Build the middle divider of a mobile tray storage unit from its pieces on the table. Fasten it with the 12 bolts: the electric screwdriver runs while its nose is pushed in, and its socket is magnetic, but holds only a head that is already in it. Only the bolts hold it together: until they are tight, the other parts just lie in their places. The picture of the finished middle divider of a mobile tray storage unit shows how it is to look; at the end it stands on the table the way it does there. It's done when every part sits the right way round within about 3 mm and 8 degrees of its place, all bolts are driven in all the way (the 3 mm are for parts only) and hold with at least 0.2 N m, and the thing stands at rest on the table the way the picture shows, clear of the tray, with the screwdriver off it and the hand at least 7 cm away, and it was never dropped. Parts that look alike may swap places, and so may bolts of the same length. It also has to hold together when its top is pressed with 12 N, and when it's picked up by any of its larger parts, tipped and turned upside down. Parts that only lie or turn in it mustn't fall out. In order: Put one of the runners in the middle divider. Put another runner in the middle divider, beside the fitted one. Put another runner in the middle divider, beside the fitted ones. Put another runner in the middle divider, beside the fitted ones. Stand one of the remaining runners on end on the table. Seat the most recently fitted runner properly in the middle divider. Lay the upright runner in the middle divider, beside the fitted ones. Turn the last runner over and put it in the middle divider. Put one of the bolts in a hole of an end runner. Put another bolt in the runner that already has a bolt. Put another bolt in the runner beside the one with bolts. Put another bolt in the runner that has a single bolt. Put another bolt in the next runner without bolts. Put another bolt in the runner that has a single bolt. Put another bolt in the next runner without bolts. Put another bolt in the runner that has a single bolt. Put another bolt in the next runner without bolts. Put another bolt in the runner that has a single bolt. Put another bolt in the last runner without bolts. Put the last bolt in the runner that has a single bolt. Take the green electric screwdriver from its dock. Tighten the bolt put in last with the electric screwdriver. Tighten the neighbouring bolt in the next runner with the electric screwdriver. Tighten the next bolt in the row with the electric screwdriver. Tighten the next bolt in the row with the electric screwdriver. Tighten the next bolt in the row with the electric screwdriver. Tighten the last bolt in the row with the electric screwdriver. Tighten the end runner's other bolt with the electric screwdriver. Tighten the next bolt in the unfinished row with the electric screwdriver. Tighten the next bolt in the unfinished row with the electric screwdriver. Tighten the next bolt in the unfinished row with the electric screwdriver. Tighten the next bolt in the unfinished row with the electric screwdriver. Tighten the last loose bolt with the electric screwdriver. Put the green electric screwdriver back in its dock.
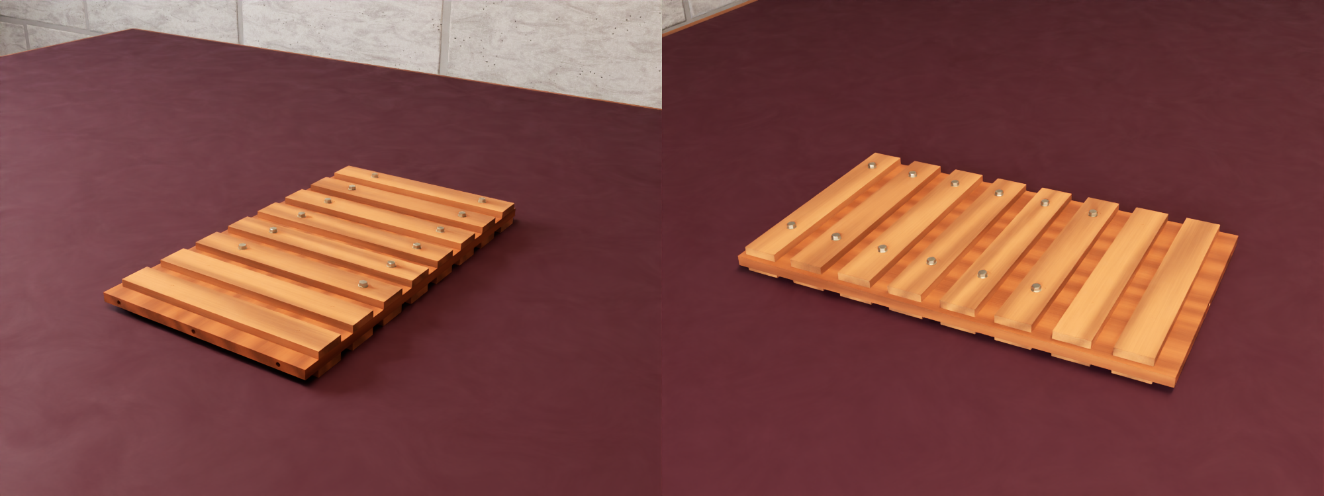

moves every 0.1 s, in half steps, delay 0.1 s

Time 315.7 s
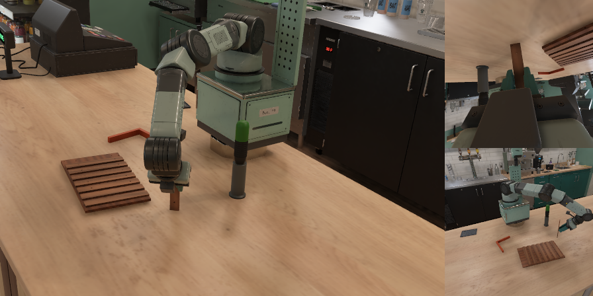C524 R480665551506571570400500509023e484587582

R500504500
R499504503
R498504501
R500504500
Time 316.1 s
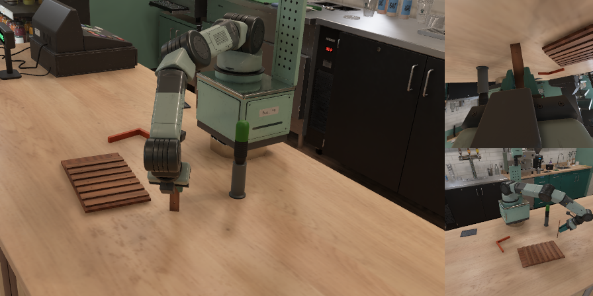C524 R480666551506571570400500508023e484587581

R500504500
hold
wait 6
R500504500500500500521
hold
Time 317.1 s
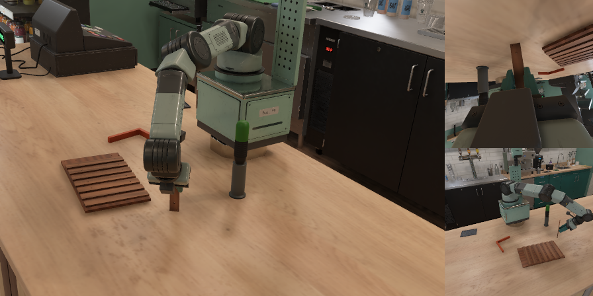C524 R480666550506570571400500509023e484588581

hold
hold
hold
hold
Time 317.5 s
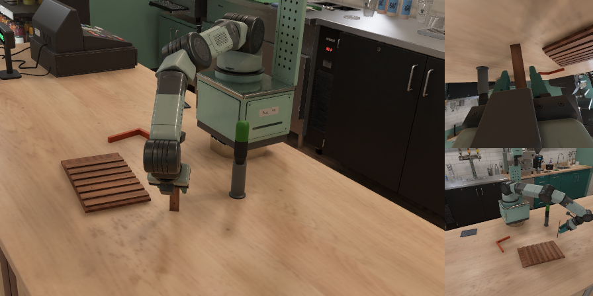C524 R480666550506570571400500509044e484588581

hold
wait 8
R500500500498500501500
R499494503493500500500e480474509
R500484504485500502500
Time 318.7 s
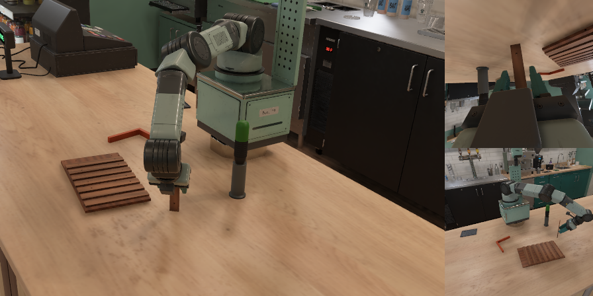C524 R480666550506571570400500509044e484588581

R499474505473500502500
R501468506464500502500
R501468509463500503500
R501470506463500503500
